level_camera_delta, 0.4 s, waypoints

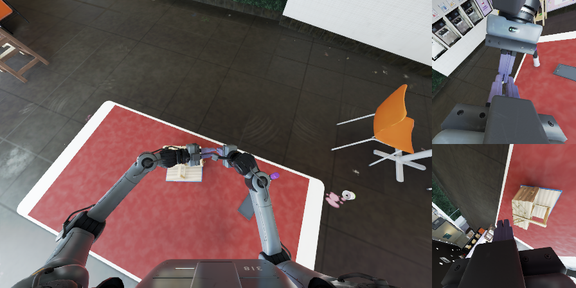R 20 689 235, -42 74 52, 0 57 -82, 2. L -19 665 218, 89 38 26, 0 57 -82, 13. Base. Head 0 69. Camera 1050, 0 93 36, 100 0 0

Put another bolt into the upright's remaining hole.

R500500500500500500499 L514513509 B500500500 E501500
